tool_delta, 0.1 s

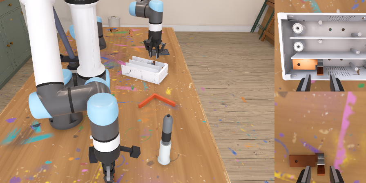R -86 618 434, 0 100 1, 10 1 -99, 32. L 101 554 1207, 0 100 0, -89 0 46, 32. Camera 1437, 0 56 83, 100 0 0

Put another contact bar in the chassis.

R500501517499500500500 L500500500500500500500
